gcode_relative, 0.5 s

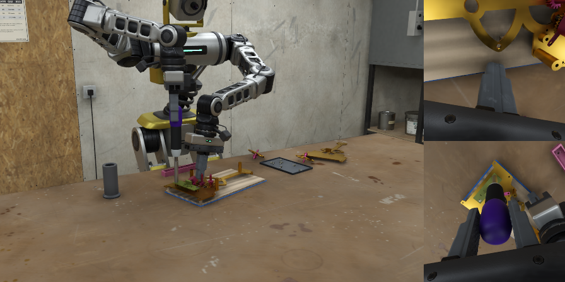R 497 -244 216, 6 -4 -100, -94 34 -7, 34. L 455 -148 19, 7 -20 -98, -1 -98 20, 0. Base. Camera 1568 -701 450, -85 46 -25, 47 88 -1

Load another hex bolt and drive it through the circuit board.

T1 G91 G1 X0.0 Y-1.3 Z0.3 A0.4 B0.1 C0.0 S0.0
